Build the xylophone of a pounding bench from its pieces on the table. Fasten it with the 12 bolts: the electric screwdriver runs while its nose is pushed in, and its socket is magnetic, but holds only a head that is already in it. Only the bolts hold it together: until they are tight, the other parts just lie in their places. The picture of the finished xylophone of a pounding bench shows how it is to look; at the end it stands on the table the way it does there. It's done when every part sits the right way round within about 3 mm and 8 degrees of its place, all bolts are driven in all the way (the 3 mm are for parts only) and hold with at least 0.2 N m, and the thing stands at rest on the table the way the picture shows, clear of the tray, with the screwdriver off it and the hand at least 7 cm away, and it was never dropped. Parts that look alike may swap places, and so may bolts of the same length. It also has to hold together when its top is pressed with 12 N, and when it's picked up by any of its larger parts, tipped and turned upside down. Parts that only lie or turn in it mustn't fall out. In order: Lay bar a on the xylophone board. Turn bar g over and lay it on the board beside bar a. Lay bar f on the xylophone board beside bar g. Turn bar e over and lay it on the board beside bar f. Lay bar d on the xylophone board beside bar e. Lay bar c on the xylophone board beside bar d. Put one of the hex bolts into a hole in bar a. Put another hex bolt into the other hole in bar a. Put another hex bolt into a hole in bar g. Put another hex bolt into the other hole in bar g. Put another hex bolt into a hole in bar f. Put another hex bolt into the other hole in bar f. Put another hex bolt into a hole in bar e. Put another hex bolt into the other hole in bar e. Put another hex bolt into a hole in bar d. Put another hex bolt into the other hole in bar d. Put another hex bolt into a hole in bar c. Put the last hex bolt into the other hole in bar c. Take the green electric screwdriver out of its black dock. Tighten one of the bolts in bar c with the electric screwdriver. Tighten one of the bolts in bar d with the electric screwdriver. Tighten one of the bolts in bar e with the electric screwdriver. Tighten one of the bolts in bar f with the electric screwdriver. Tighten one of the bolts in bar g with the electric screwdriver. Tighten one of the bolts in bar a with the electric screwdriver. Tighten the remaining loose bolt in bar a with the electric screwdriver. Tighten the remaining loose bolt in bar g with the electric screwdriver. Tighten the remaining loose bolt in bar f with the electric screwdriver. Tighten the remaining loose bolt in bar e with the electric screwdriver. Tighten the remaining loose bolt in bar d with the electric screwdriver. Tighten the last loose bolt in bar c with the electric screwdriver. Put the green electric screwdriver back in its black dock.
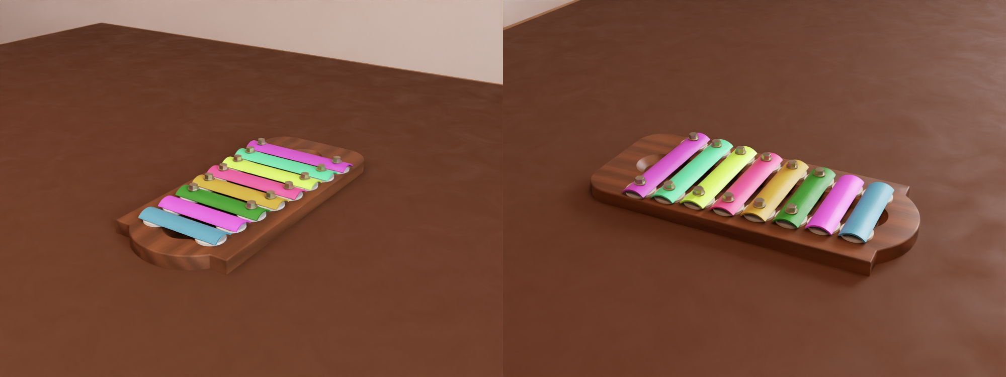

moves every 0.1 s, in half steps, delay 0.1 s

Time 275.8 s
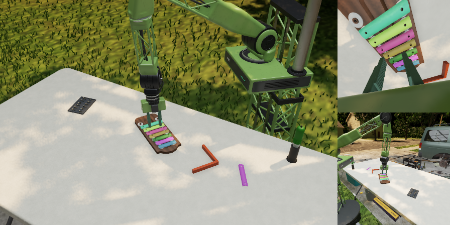C536 R486766585506598481598498517041e477587596

R502500486505532504500
R501500488506530502500
R501498490504524501500
R502500492504516501500
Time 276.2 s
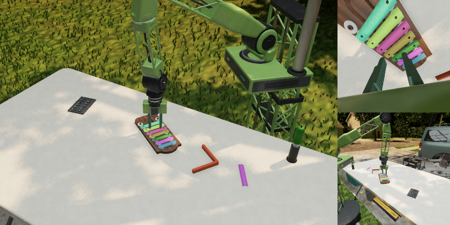C536 R486766582500599484600499494041e480587590

R501500496502508501500
hold
hold
hold
hold
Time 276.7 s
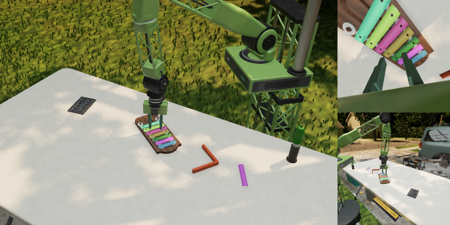C536 R486766582500599485600499491041e481587589

B499501500
B495505501
B488511501
B481517502
B475523503
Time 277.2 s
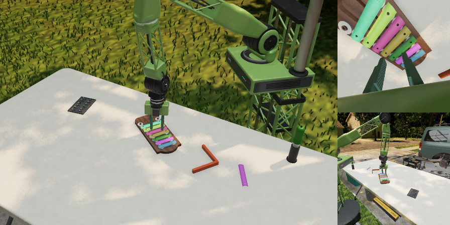C536 R490766579500599485600499491041e487587586

B469529504
B463534505
B459538505
B456541505
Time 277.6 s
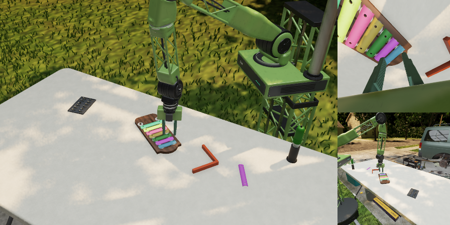C536 R508766567500599485600499493041e506587572

B454544505
B453546506
B451546506
B452546506
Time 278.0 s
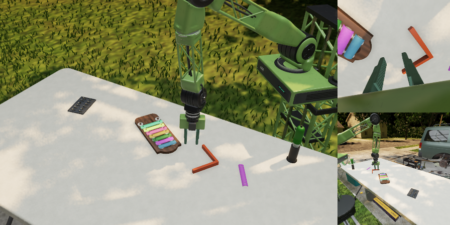C536 R535766550500599485600499494041e533587555

B454546506
B456544506
B459541505
B463537504
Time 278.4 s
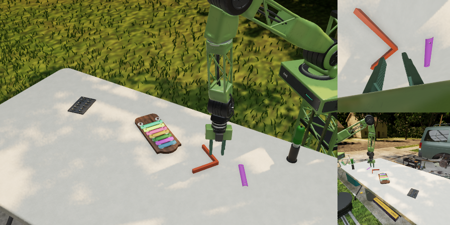C536 R561766533500599485600499496041e558587538

B468532504
B473527503
B479522503
B485516502
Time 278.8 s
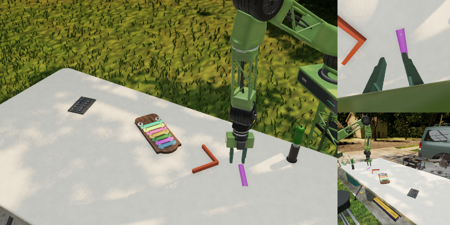C536 R578766522500599485600499497041e574587528

B492508501
hold
hold
hold
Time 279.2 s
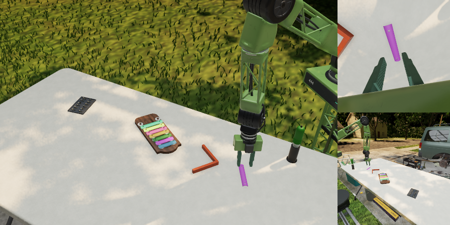C536 R582766519500599485600499497041e577587526

hold
hold
hold
hold
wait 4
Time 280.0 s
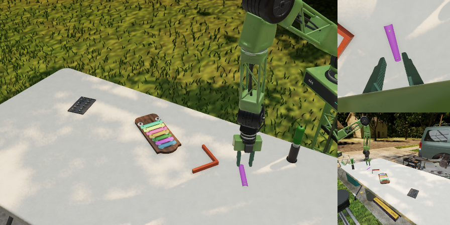C536 R582766519501599485600499497041e577587526

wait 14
R501506498496500501500
R501512496487500501500
R500520492481500501500
R501524488475500499489
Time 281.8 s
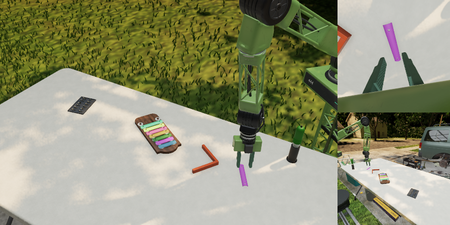C536 R582769518500597477600500498041e573591528

R504526487473500499500
R502526492473500501500
R504524495479500500500
R501520496487500501500
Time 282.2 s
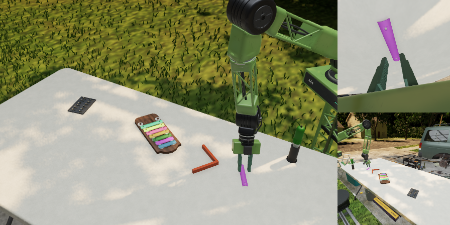C536 R583774516500591460600499498030e565601533

R502516499494500500500
R502514501
R500512500
R500508500
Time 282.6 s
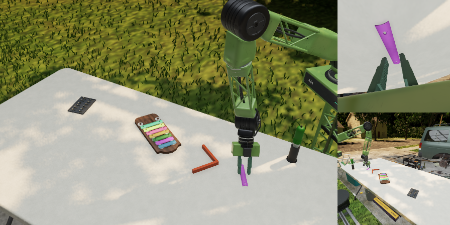C536 R583777516500590457600499498030e562605533

R500504500
R500504500
hold
hold
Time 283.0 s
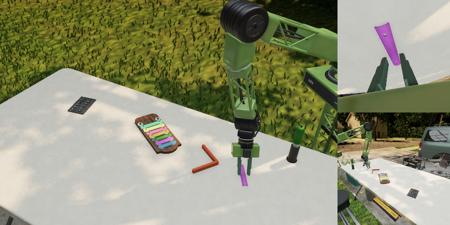C536 R583778516500590457600499498030e562606533

hold
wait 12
R500506500
R502514501
R501514498
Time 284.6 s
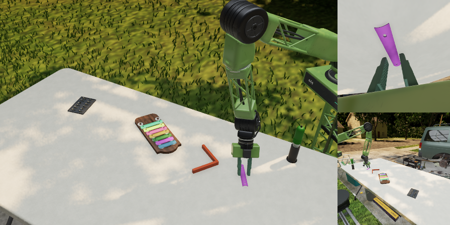C536 R583779516500590457600499498030e562607533

R501510498
R500508500
R499506502
R499506502
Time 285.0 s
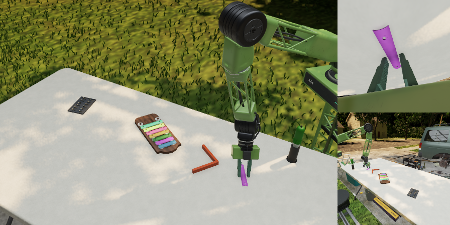C536 R583781515500590457600499498029e561610532

hold
R499506502500500500500
hold
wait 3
R499506502502500501490
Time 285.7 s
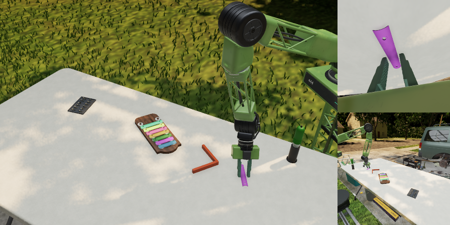C536 R583781515500590456600499498029e560610533

R499506502502500501490
R499506502500500500492
hold
hold
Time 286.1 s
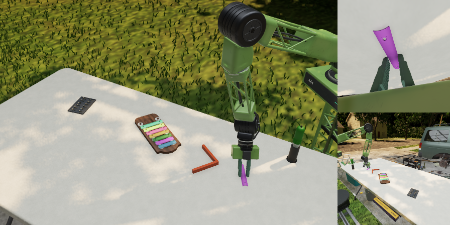C536 R583781516500590456600499498023e560610533

R500504500502500501493
hold
R500504500500500500504
hold
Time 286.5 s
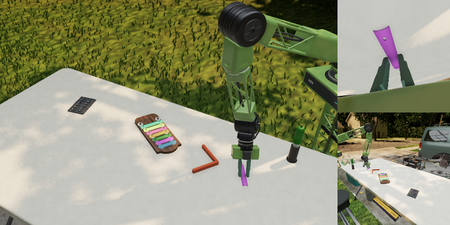C536 R583781516500590457600499498022e560610533

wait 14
R500498500
R498480499
R498456499500506500500
R493432502499516498500
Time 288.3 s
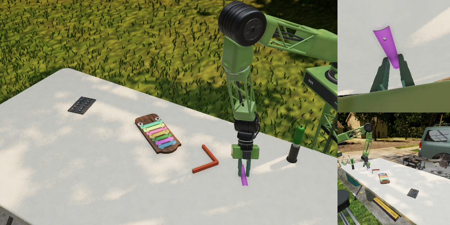C536 R583778516499590457600499497022e562605534

R480426511497524495500
R454440531497528495500
R430460549497530495500
R418480558497530495500
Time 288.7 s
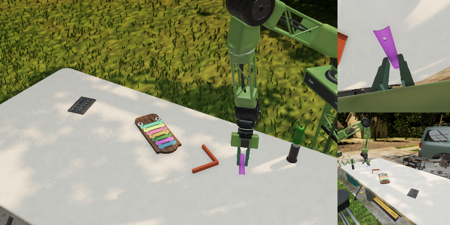C536 R576764520494589456598496478022e565591546

R412492563497530495500
R410496564497532495500
R410496564497532495500
R411496560497530495500
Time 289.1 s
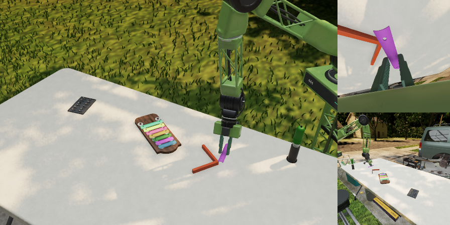C536 R558762532488589456591492459022e561589560

R411496558497530495500
R412496557497532495500
R412496557499532496500
R412498557499532496500
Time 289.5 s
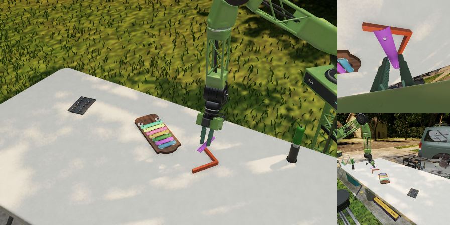C536 R536761547481588457576486436022e557589578

R416498556497530497500
R426498550497526497500
R438496543499522498500
R454496531501516498500
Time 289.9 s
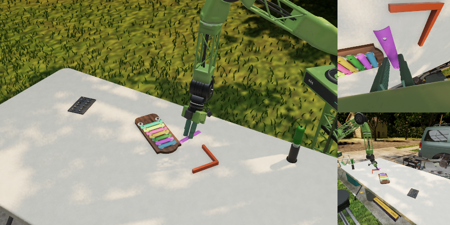C536 R518760559475588460560482422022e555590588

R469498521501510498500
R487500509500506500500
R498500501
hold
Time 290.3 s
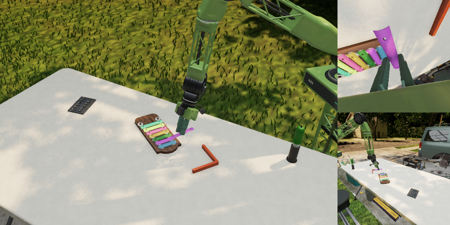C536 R513760563473588462554482418022e554590590

hold
hold
B505495498
B514485493
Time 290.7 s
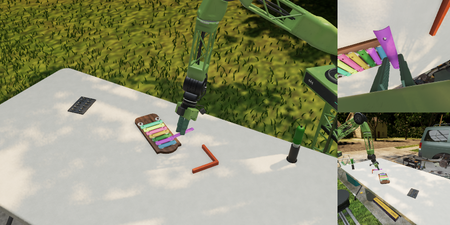C536 R512760563472588462554482418022e554590591

B525474487
B533466483
B538462481
B541461481
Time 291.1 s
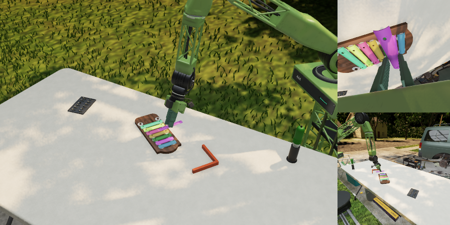C536 R493760583471588464550482415022e536590608

B539463482
B534468484
B527477487
B516487492
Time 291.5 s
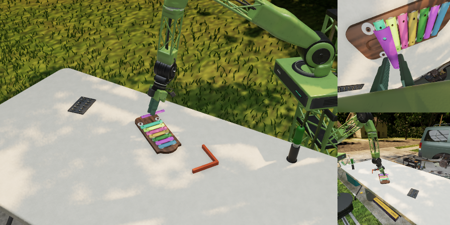C536 R473760605469588465546481413022e518590627

B505495497
hold
hold
hold
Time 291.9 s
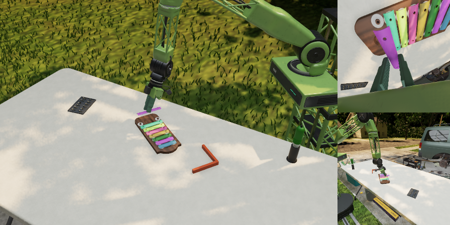C536 R472760606469588465545482413022e516590629

hold
hold
hold
hold
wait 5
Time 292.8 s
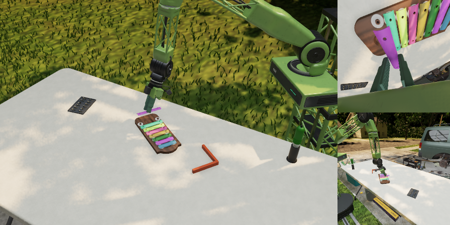C536 R472760606469588465545482413022e516590629

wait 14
R500502500
R500518500
R499538502
R498546506
R498542508
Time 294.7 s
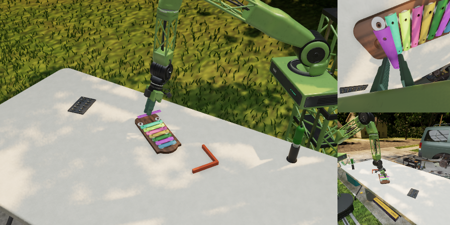C536 R472766607469589465545482413022e514594629

R501532504
R499522502
R500512500
R499508502
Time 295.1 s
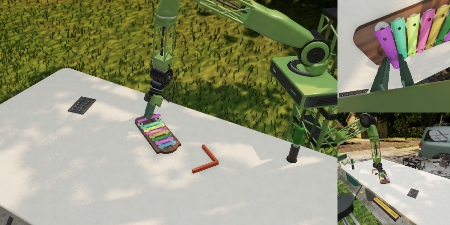C536 R472772608469588465545482413022e511601630

R500506500
R500506500
R500504500
hold
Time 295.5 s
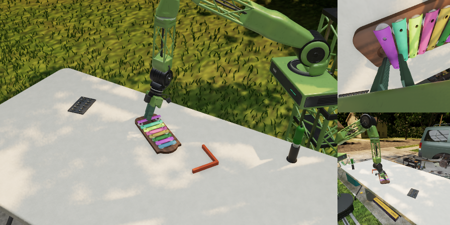C536 R472774608469588465545482413022e510602630

hold
R500500500
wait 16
R500502500
R501506498
R501510498
R501508498
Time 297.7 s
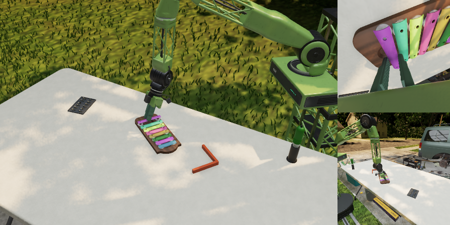C536 R472774608469588465545482413022e509604630

R500506500498500499500
R500504500
R499504502
hold
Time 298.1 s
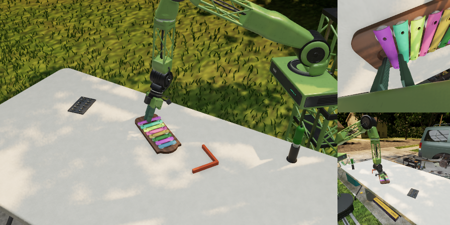C536 R472776608469588465545481413022e509605631

hold
hold
hold
R502500501500500500515
R502500501500500500505
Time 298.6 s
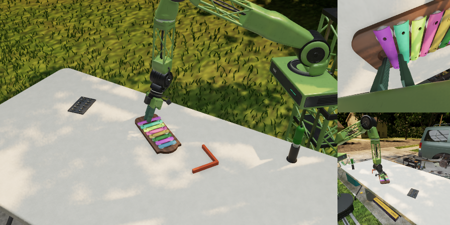C536 R472776608469588465545481413027e509605631

R500500500
hold
hold
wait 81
R498492501502498501500
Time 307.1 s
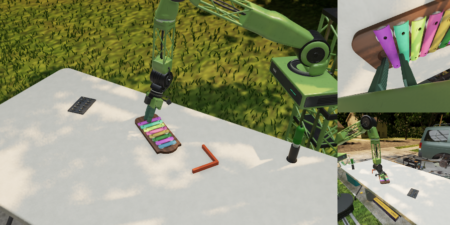C536 R472776608469588465545481413028e509605631

R495480503502496501500
R493476502501486502500
R493480504503476505487
R491484504504470507500
